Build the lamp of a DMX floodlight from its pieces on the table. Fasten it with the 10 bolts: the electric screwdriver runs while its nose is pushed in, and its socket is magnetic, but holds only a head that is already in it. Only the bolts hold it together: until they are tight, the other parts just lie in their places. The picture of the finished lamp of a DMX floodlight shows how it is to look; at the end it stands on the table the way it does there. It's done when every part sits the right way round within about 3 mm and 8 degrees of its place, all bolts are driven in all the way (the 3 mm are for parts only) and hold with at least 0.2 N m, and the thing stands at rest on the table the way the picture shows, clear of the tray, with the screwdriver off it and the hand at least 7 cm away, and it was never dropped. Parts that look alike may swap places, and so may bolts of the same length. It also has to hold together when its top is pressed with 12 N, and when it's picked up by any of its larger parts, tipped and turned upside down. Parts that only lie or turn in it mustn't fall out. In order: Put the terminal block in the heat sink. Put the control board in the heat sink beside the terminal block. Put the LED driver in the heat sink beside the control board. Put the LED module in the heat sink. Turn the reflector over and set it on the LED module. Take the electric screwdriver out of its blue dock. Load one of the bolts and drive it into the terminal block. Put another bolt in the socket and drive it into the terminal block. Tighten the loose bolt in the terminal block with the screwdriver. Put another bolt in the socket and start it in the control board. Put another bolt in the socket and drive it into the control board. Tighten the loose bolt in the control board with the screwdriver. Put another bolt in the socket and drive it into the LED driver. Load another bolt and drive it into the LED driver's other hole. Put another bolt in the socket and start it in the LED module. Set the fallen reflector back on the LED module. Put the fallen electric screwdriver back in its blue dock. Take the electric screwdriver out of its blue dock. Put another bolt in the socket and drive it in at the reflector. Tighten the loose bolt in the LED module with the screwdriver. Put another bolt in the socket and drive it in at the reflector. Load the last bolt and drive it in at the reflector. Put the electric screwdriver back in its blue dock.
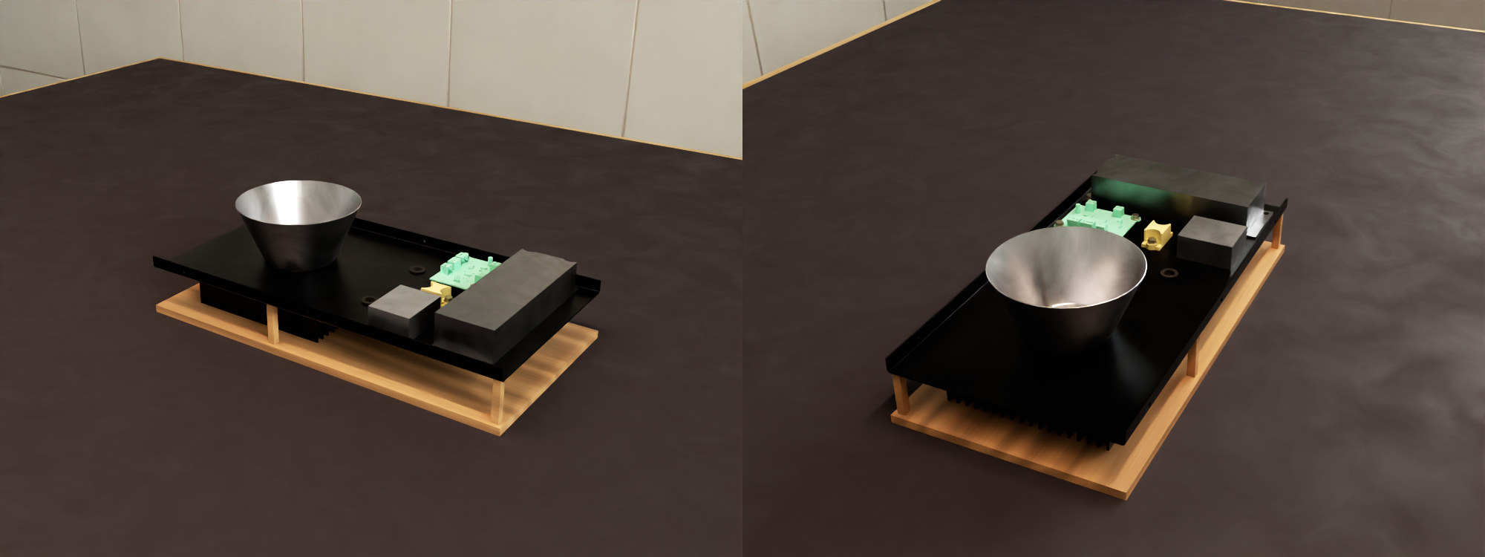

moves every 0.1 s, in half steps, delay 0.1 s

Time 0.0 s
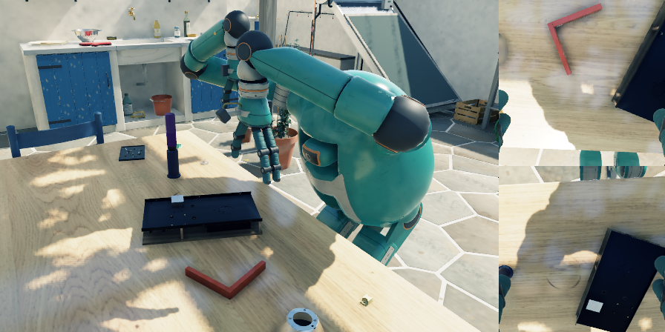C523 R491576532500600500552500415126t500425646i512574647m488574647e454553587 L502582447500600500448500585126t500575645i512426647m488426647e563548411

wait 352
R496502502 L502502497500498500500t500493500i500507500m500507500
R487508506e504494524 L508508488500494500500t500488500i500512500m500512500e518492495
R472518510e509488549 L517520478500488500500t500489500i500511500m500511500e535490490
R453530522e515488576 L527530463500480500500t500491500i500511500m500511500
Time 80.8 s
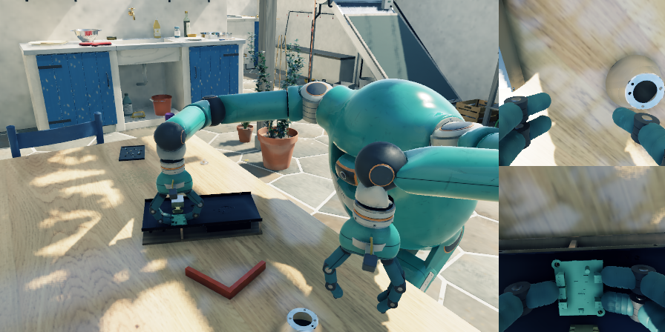C523 R454636476503600501402503481033t500473630i512523630m488523630e471582548 L548614383500600500405500531074t500546648i512455648m488455648e622555372

Lt500521496i500480497m500480497
Lt500508497
Li500497499
hold
hold
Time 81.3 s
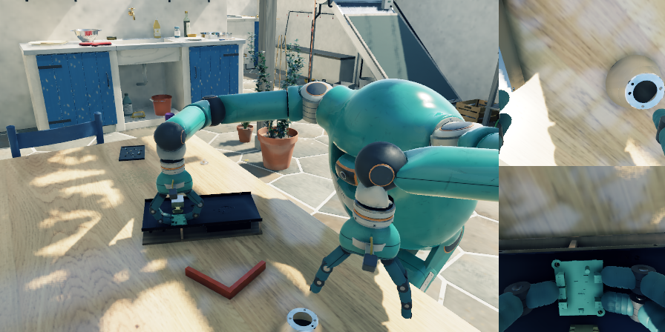C523 R454636476503600501402503481033t500473630i512523630m488523630e471582548 L548614383500600500405500531126t500575645i512426646m488426647e622555372

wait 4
Rt500502499 Lt500496500i500504500m500503500
Rt500501500i500499500m500499500 L502502497500492500500t500487500i500512500m500512500
Rt500499500i500501500m500501500 L506502494500480500500i500512500
Rt500498500i500502500m500502500 L508504491503468499500t500489500i500511500m500511500
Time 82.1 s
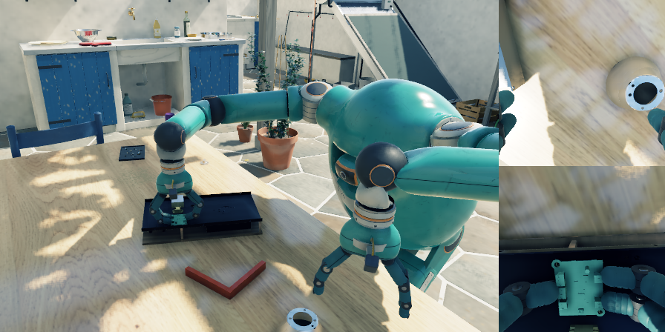C523 R454636476503600501402503481033t500473630i512523630m488523630e471582548 L548614382500600500404500529122t500570646i512431647m488431647e622555372

Rt500496500i500504500m500504500 L512506489503456499500t500493500i500511500m500511500
R500490500t500495501i500505500m500505500 L515508484503446499500t500495500i500511500m500511500
R501476503t500497500 L518508483504440498500t500495500i500511500m500511500
R500452512500498500500t500500499m500503500 L518508483504438498500t500494500i500511500m500511500
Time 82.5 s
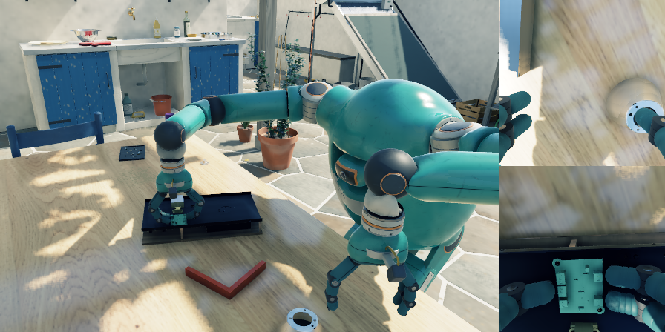C523 R454636476503600501402503481040t500469630i512527631m488526631e471581548 L550615380500600502400500498095t500558646i512446647m488446647e625555372

R499438528500496500500t500501499 L517510485504438498500t500493500i500512500m500511500
R494444556500494500500i500501500 L517510485502436497500t500492500i500512500m500511500
R493460584500492500500e506470578 L517508485503436495500t500491500i500512500m500511500
R490474599500492500500 L515508484503438495500t500491500i500511500m500512500
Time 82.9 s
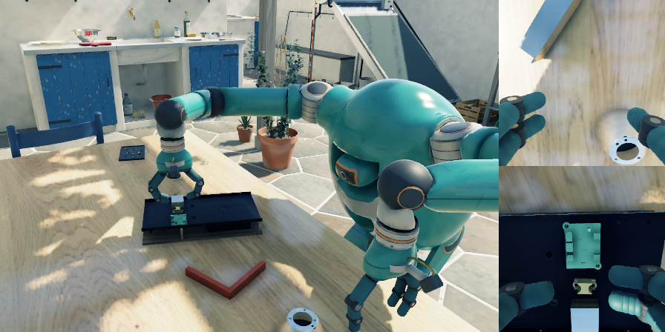C523 R454624485502600500403502477043t500469629i512529631m488529631e471576554 L555618376501600505415503448072t500549646i512461647m488460647e629555373

R491482602500492500500 L516508482502438497500t500491500i500505500m500505500
R491488602500492500500 L518510483503438495500t500491500i500504500m500505500
R491484602500494500500 L518508483503436495500t500488500
R491484602500494500500 L518508483502436494500t500495499i500506499m500506499
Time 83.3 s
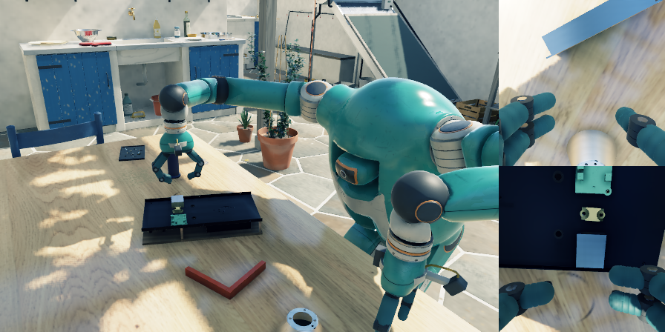C523 R452620504501600500404501472043t500469629i512529631m488529631e474571574 L558619373501600508442507419055t500540646i512468647m488468647e632554374

R493484603500492500500 L516508482502438494500t500487497i500513497m500513497
R493484603500492500500 L516508482504438493500t500480494i500517495m500518495
R492484600502492501500 L518510483504438493500t500499501i500496501m500497501
R492486593502494501500 L518510483503438492500m500491502
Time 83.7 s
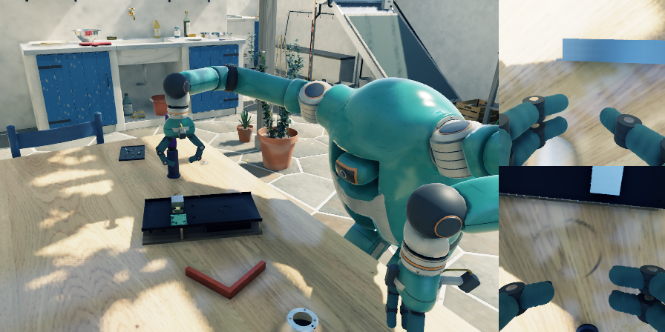C523 R449616529501600500406501467043t500469629i512529631m488529631e483565593 L562621369501599511492511401022t500521642i512482644m488482644e634554375

R491488583500494500500 L515510484501438491500
R493490562 L515510484501438491500
R495494540500498500500 L516508482503436492500
R498498518 L518508483504436491500
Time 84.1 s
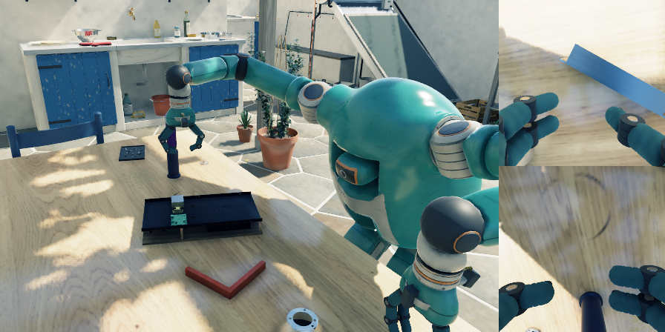C523 R448614544500600499407500463043t500469629i512529631m488529631e492557603 L566623366502599513537512408043t500530646i512471647m488471646e636554375

L518510483502438489500
R500500500 L516510482502438489500
L516510482502438489500
L515510484502438489500
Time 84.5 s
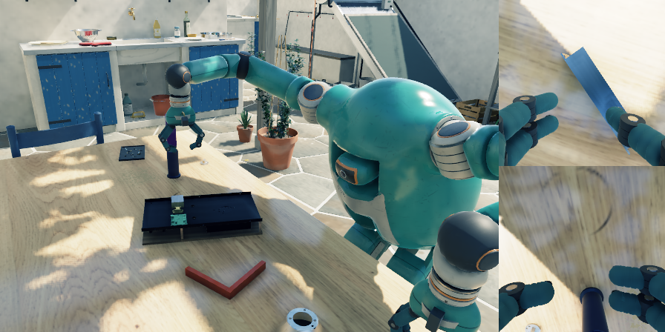C523 R448614546500600500407500463043t500469629i512529631m488529631e494556605 L569625362502599516576509436043t500531646i512470647m488471646e638554376

R500500500 L517510485502440489500
L517510485502442489500
L514512485502448489500
L509516489501462491500
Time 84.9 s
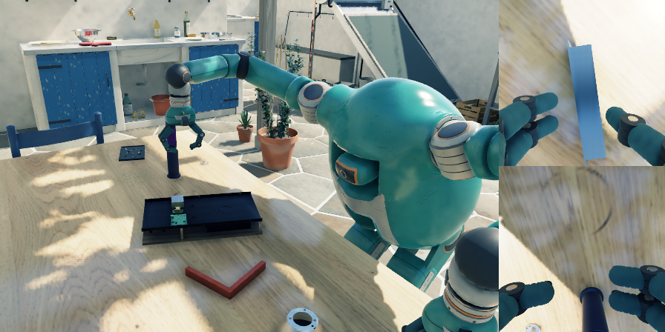C523 R448613545500600500407500463043t500469629i512529631m488529631e494556605 L573627359502598519595504470043t500531646i512470647m488471646e639554376

L506520494501478496500
L503514499
L500506500
hold
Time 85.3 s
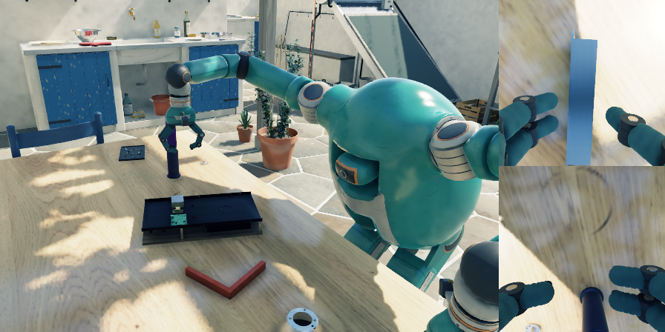C523 R448613545500600500407500463043t500469629i512529631m488529631e494556605 L574631358502598520599500488043t500531646i512470647m488471646e639554376

hold
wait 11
L500506500
L500516500
L500524500
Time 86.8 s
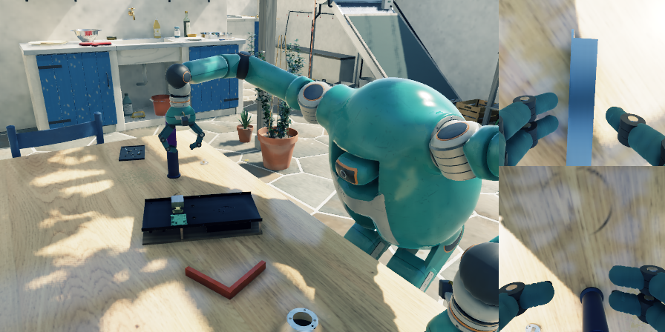C523 R448613546500600500407500463043t500469629i512529631m488529631e494556605 L574632358502598520599500488043t500531646i512470647m488471646e639554376

L500530500
L500528500
L501520498
L501510498
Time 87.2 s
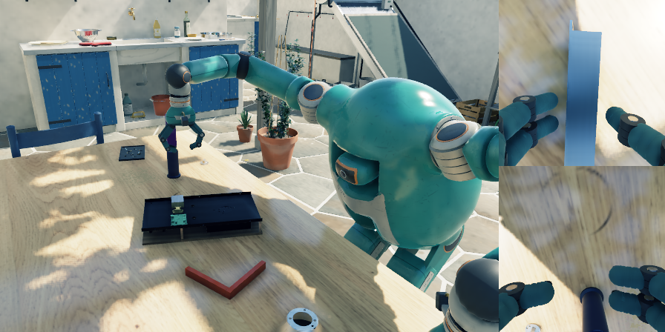C523 R448613545500600500407500463043t500469629i512529631m488529631e494556605 L574637358502598520599500488043t500531646i512470647m488471646e638556375

L500504500
hold
Lt500497500i500503500m500502500
Lt500495500i500505500m500505500
Lt500495500i500505500
